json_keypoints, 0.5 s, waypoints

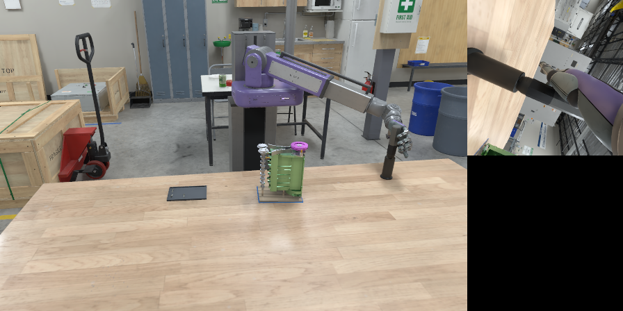R 584 419 147, 48 -82 -33, 87 49 4, 0, tips 64 96 79, 24 88 110, 5 92 116, -14 87 111, -33 76 96. Base. Camera 1687 -308 659, -90 10 -42, 11 99 -1
{"arm": {"points": [527.0, 517.3, 186.3, 575.3, 414.3, 146.8, 592.7, 424.1, 147.5], "thumb": [64.3, 95.9, 79.5], "index": [23.6, 88.2, 109.6], "middle": [4.6, 92.5, 116.1], "ring": [-13.5, 86.7, 110.8], "little": [-32.8, 76.5, 95.9]}, "base": [0.0, 0.0, 0.000]}

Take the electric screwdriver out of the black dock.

{"arm": {"points": [525.1, 505.0, 184.2, 573.3, 402.3, 144.0, 590.7, 412.1, 144.8], "thumb": [64.9, 95.7, 79.2], "index": [22.7, 88.6, 109.6], "middle": [4.6, 93.0, 115.5], "ring": [-13.4, 86.8, 111.0], "little": [-33.3, 76.4, 95.8]}}
